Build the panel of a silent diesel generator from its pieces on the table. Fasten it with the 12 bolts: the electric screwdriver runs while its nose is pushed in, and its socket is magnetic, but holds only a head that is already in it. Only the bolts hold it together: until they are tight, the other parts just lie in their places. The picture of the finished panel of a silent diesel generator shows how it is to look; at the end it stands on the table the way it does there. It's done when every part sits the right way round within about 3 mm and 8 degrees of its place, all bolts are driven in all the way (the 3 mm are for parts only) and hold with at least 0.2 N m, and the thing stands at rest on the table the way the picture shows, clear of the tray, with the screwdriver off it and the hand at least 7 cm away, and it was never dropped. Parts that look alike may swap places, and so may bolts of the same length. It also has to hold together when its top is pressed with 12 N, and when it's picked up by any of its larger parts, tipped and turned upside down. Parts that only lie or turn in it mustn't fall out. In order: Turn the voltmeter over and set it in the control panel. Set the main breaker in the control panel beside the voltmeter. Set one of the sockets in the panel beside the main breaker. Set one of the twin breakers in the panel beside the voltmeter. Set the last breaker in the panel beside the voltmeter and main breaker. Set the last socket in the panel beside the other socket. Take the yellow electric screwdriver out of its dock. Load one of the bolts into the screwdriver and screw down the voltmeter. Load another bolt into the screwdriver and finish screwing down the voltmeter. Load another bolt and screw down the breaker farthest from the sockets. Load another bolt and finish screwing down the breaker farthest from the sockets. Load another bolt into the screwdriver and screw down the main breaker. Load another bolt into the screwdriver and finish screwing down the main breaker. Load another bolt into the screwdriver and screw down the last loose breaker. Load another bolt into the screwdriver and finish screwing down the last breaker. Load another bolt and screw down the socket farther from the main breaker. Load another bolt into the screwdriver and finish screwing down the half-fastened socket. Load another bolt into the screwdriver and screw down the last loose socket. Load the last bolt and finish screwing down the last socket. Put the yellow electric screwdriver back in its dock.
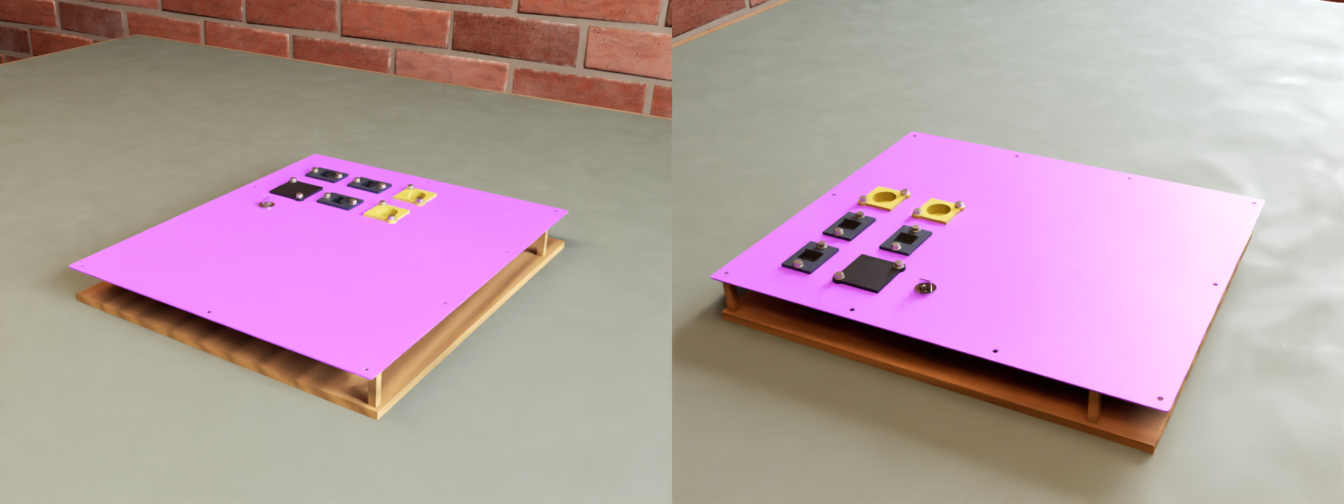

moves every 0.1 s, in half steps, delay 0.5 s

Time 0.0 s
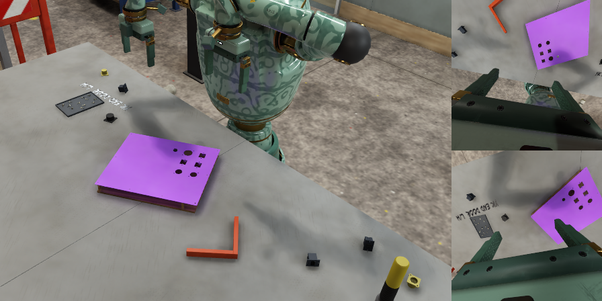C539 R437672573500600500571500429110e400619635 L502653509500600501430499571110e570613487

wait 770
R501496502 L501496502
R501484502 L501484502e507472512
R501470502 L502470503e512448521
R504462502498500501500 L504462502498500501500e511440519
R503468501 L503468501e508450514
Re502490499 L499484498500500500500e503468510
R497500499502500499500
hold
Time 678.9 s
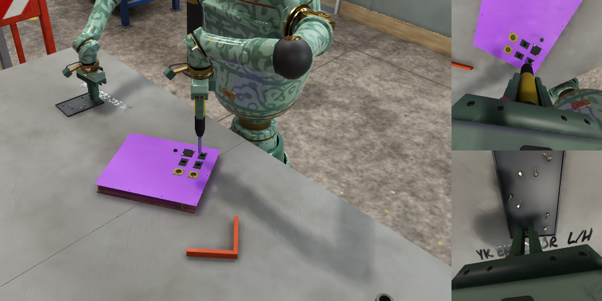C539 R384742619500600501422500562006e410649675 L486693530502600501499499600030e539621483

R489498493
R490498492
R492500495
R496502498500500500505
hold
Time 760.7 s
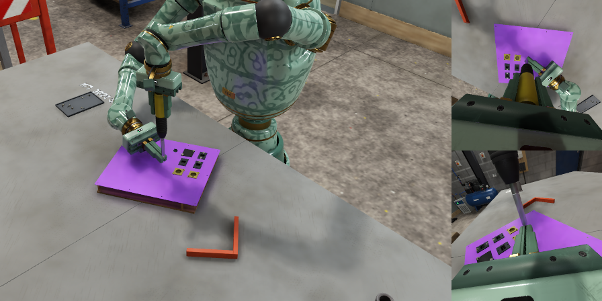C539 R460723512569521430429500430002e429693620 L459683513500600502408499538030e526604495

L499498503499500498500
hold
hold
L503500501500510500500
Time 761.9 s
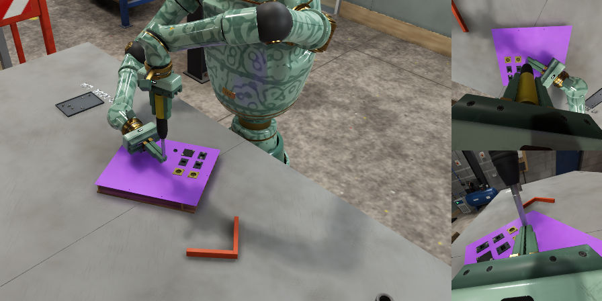C539 R460723512569521430429500430002e429693620 L459683513500600502415499553030e527606494

L502498499499538498500
L500500500499538498500
L500500500500538500500
L503498501500538500500
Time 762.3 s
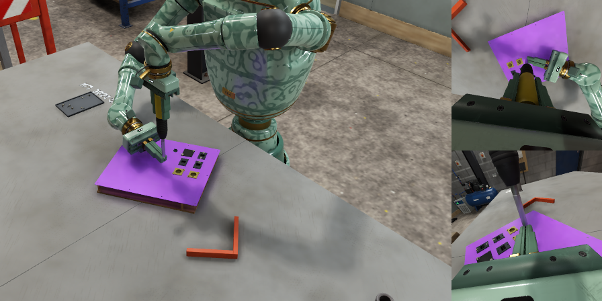C539 R460723512569521430429500430001e429693620 L459683513501600501434499575030e527610492

L503498501498538501500
L501498502498538501500
L500500500499538498500
L500500500499528498500
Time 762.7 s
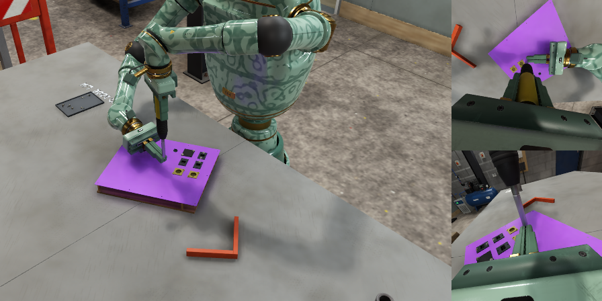C539 R460723512569521430429500430001e429693620 L460684513501600501459499591030e527613491

hold
L503498501498502501500
hold
hold
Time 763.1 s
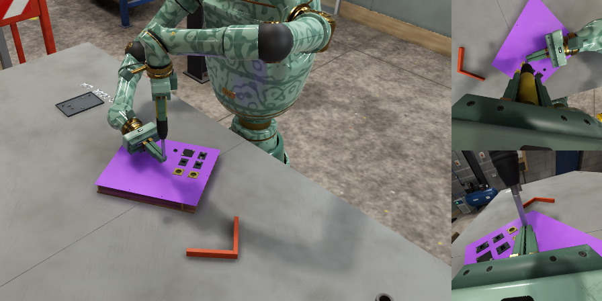C539 R460723512568521430429500430001e429693620 L460684513501600501487499599030e527616490

Le499522494
hold
hold
hold
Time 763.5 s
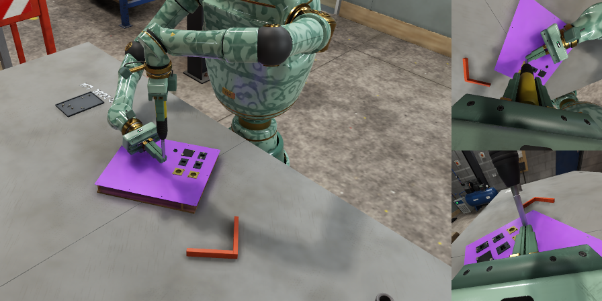C539 R460723512569521430429500430001e429693620 L460684513501600501499499600030e527617489

hold
hold
hold
hold
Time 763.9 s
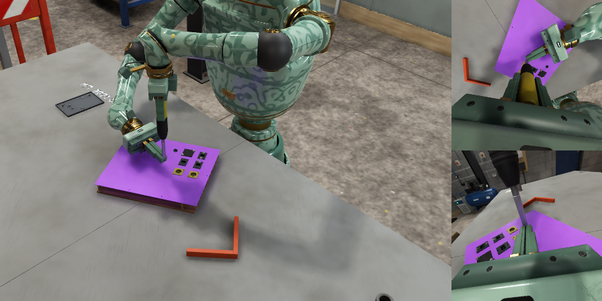C539 R460723512569521430429500430001e428694620 L460684513501600501499499600030e527620488

hold
hold
hold
hold
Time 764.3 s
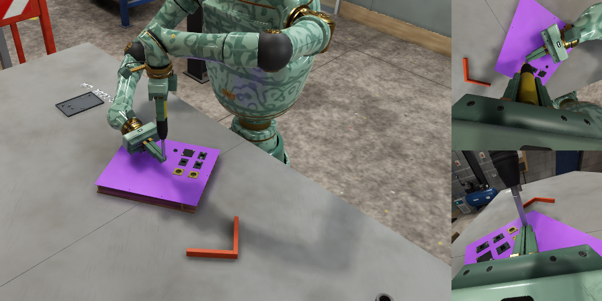C539 R460723512569521430429500430001e428694620 L460684513501600501499499600030e528620488

hold
hold
hold
hold
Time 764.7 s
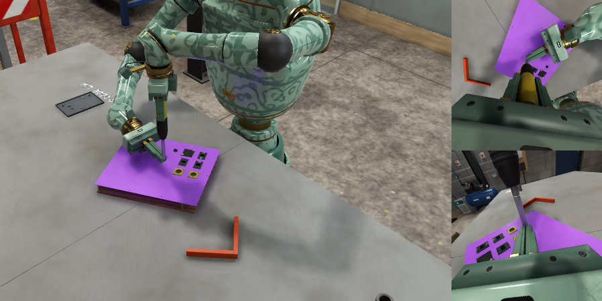C539 R460723512569521430429500430001e428694620 L460684513501600501499499600030e528620488

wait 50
R501498502500500500515
R501498502500500500508
hold
hold
R500500500
hold
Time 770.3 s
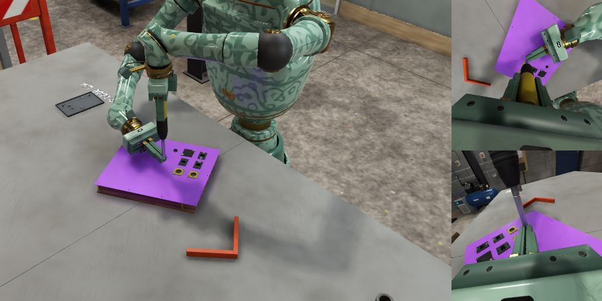C539 R460723512569521430429500430002e428694620 L460684513501600501499499600030e528620488

hold
hold
hold
hold
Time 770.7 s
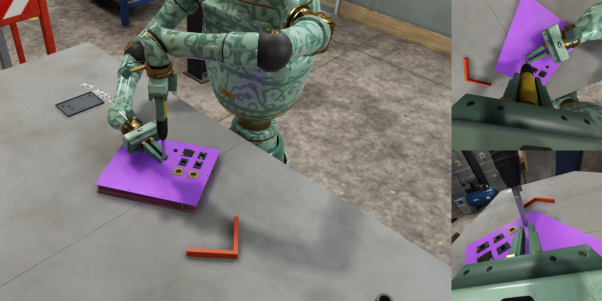C539 R460723513569521430429500430009e428694621 L460684513502600500499500600030e527620488

hold
hold
hold
hold
hold
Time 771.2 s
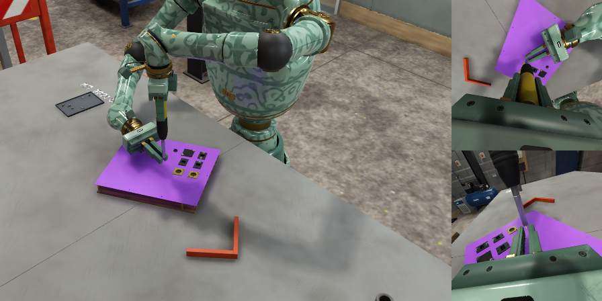C539 R460723512569521430429500430009e428694620 L460684513501600500499500600030e527620488

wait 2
R499498503
R493496509
R484494516
R472492531
R458490546503500501500 L501496502
R446492558511502503500 L504492502
R437496566519502505500 L512488504
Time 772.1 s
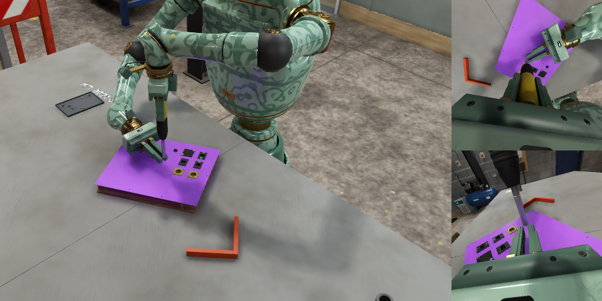C539 R460723513569521430429500430009e428694621 L460684513501600500499500600030e527620488

R434502569526502505500 L531490509
R434504569533504508500 L549496515
R434506569537508511500 L560498518
R432506569537510511500 L565500519
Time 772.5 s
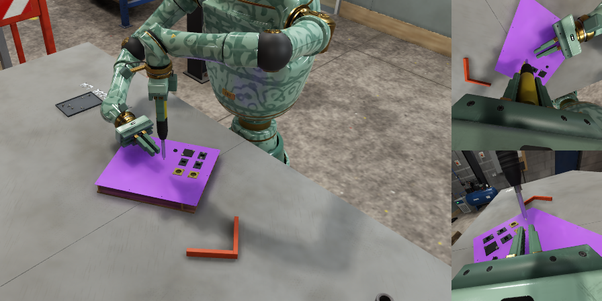C539 R452721520568523430428501430009e425692627 L460684513501600500499500600030e527620488

R430506570537510511500 L564502518
R428506571537510511500 L557506513
R427506574538512512500 L543516509
R428504575538512512500 L527526507
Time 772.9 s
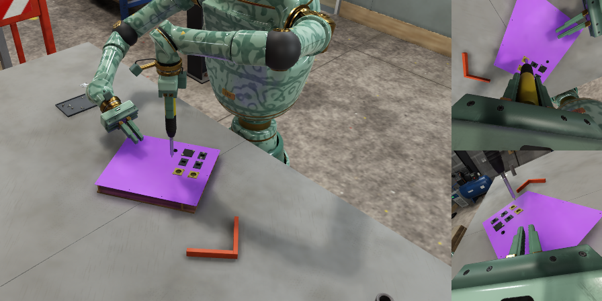C539 R437722535564541435426511434009e415683639 L468683515501600500499500600030e532618486

R430504574536514513500 L514532503
R429506573534516514500e491452524 L505532501
R429506573534516514500 L503526501
R428506575534516514500 L502516499
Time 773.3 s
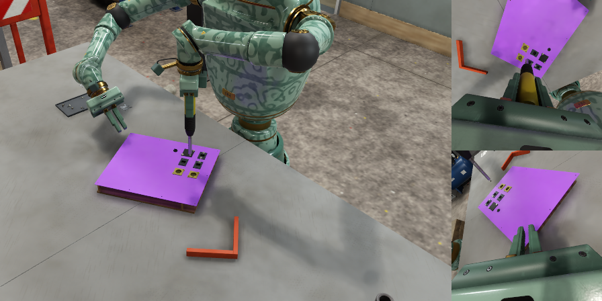C539 R422724551554562444419522446009e409671648 L480684518501600500499500600030e542617483

R429508577534518517500
R430504574532518518500 L500498500
R430504574530518519500
R431506576530520519500
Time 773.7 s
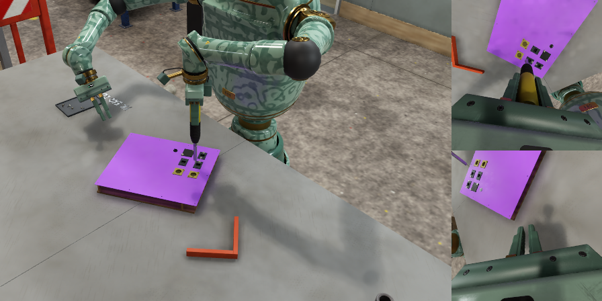C539 R406725567542580457411526462009e406661655 L483691519501600500499500600030e543621482

R428504575531520521500
R427502574529520522500
R434504565526518520500
R442506555520516518500
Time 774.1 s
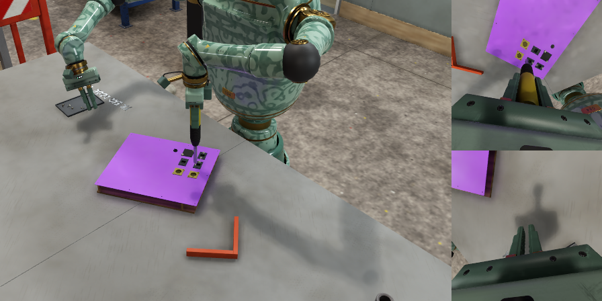C539 R391726583526593473404522480009e406654660 L483693519502600500499500600030e543622481

R460518538515512514500
R476530522510506508500
R490538511505502504500
R499540505502500503500
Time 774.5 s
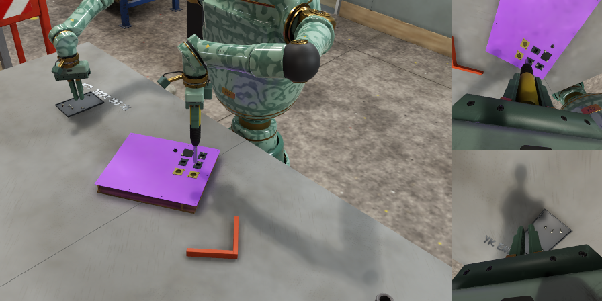C539 R376727599509599491400509499009e406650663 L483693519501600500499500600030e543622481

R500530500
R500516500
R500506500
hold
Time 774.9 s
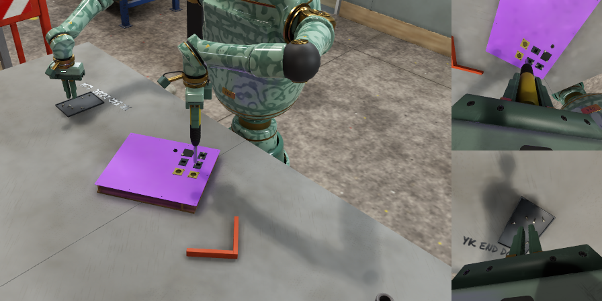C539 R368731606501600500400501507009e406651662 L483693519501600500499500600030e543622481

hold
hold
hold
hold
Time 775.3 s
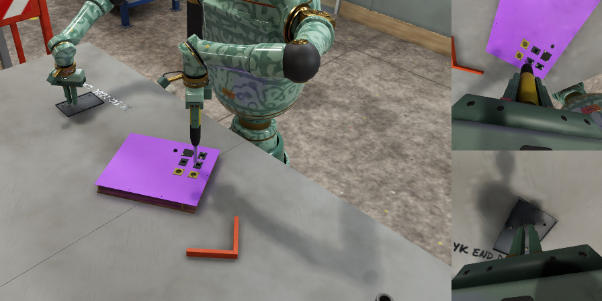C539 R368738606500600501400500507009e406653661 L483693519501600500499500600030e543622481

hold
hold
hold
hold
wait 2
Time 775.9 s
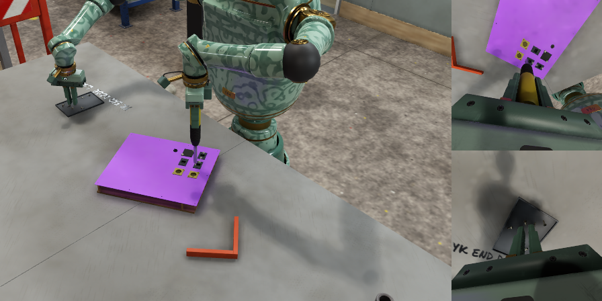C539 R368738606500600501400500507009e406654661 L483693519501600500499500600030e543622481

hold
hold
hold
hold
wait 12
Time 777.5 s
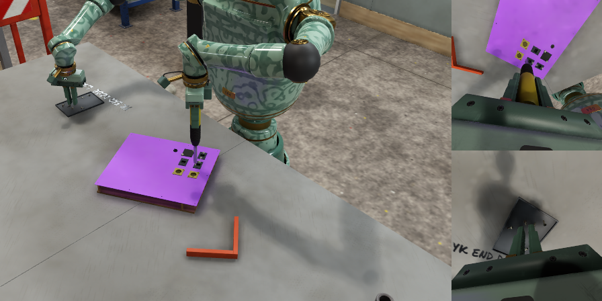C539 R368738606500600501400500507009e406654661 L483693519501600500499500600030e543622481

hold
hold
hold
hold
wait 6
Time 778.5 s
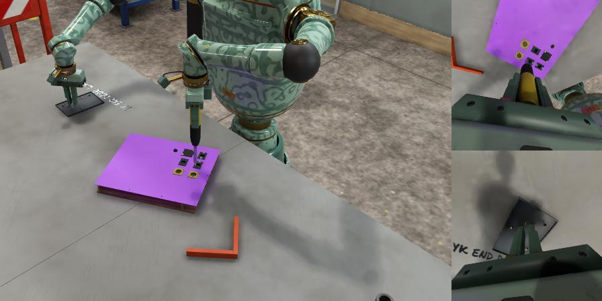C539 R368738606500600501400500507009e406654661 L483693519501600500499500600030e543622481

hold
hold
hold
hold
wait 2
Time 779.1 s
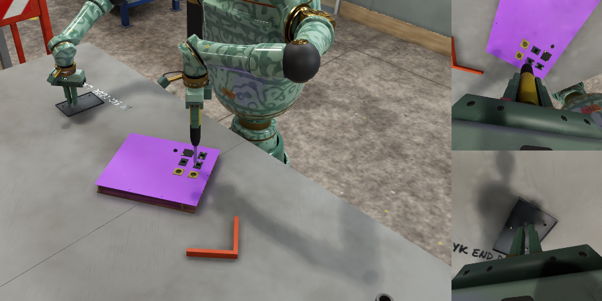C539 R368738606500600501400500507009e406654661 L483693519501600500499500600030e543622481

hold
hold
hold
hold
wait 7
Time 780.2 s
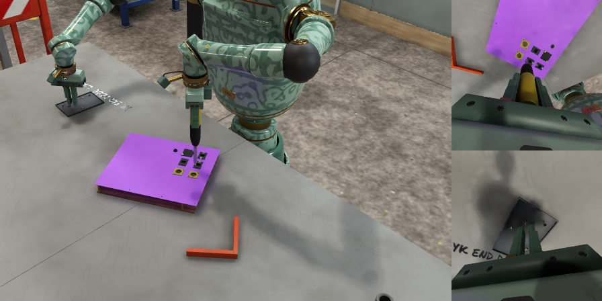C539 R368738606500600501400500507009e406654661 L483693519501600500499500600030e543622481

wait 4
R501500497
R500502488500502500500
R501504483500504500500
R500504484500504500500
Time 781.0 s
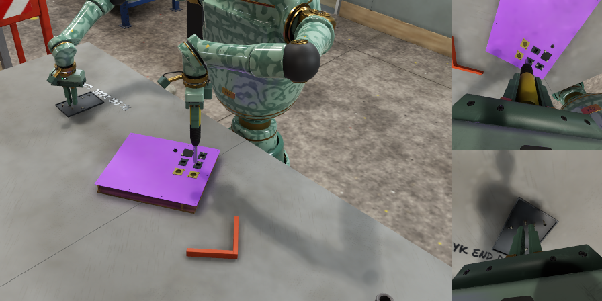C539 R368738606500600501400500507009e406654661 L483693519501600500499500600030e543622481

R499502487
hold
hold
hold
hold
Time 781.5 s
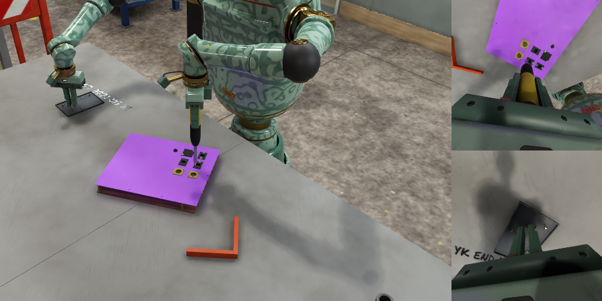C539 R368738604500600501400500507009e405654659 L483693519501600500499500600030e543622481

R500500500
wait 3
R501502502
R501506502
R501508502500502500500
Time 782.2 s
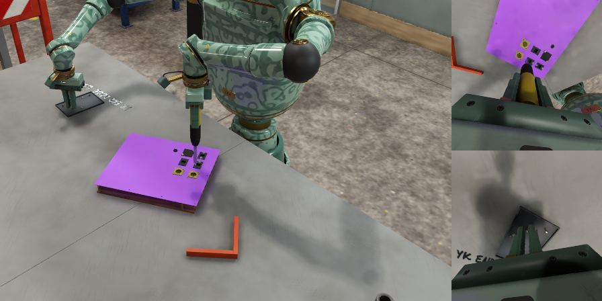C539 R367739602500600501400500509009e405655657 L483693519501600500499500600030e543622481

R500508500
R502508499498500501500
R502508499
R501506502
R501498502
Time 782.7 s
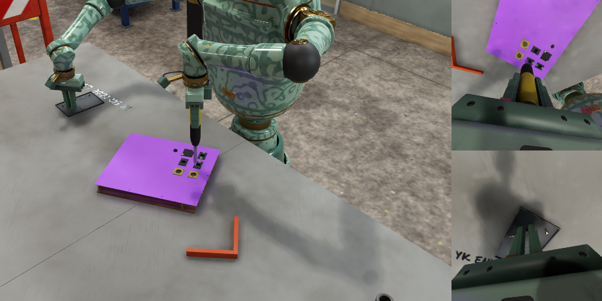C539 R367740602500600501400500509009e405655657 L483693519501600500499500600030e543622481

hold
hold
hold
hold
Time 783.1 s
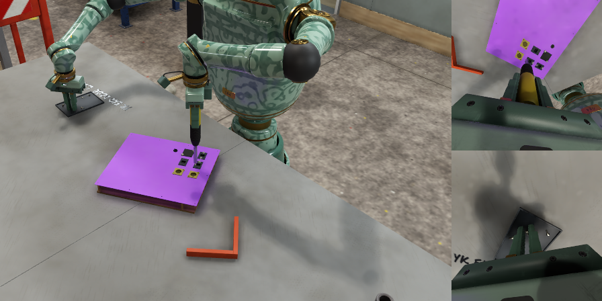C539 R367742602500600500400500510009e405656656 L483693519501600500499500600030e543622481

R500500500
hold
hold
hold
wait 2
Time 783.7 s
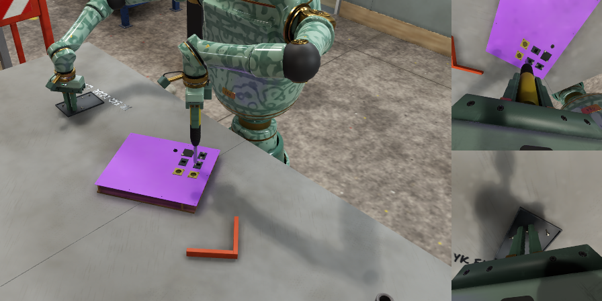C539 R367742602500600500400500509010e405656657 L483693519501600500499500600030e543622481

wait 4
R500498500500500500503
R500498500500500500503
R500500500500500500495
hold
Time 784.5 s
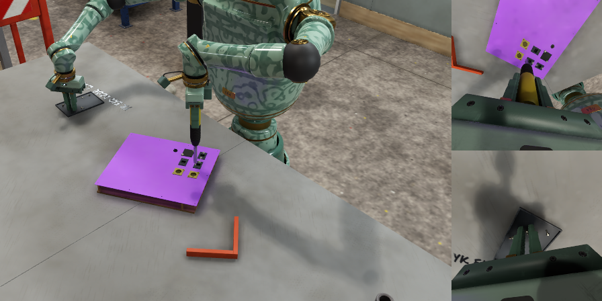C539 R367742602500600500400500509009e405656656 L483693519501600500499500600030e543622481

hold
R501498502500500500497
hold
hold
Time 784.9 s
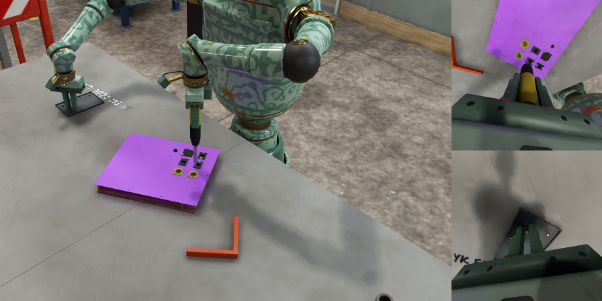C539 R367742602500600500400500509012e405656656 L483693519501600500499500600030e543622481

hold
R505498501
R508498502
R508498505
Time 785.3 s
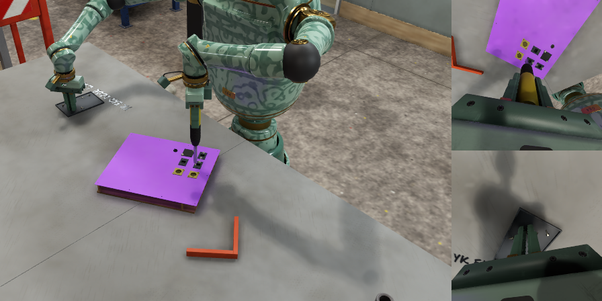C539 R367742602500600500400500509006e405656656 L483693519501600500499500600030e543622481

R505500504500500500505
R504500502
hold
R501498506
R501498513
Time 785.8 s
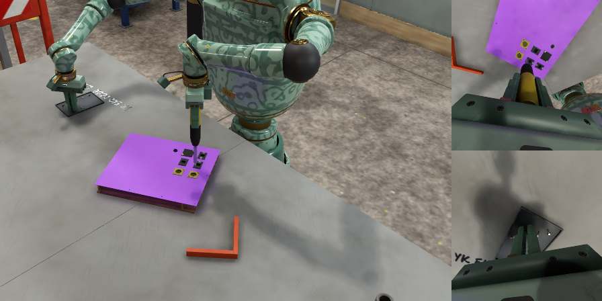C539 R368741602500600500400500509006e405656657 L483693519501600500499500600030e543622481

R503498517
R504498519
R502500515
R501502509
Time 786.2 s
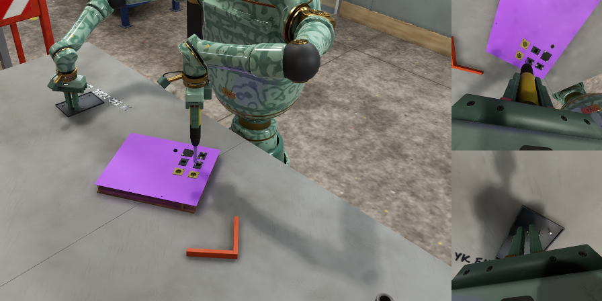C539 R369742603500600500400500509011e405656658 L483693519501600500499500600030e543622481

hold
hold
hold
hold
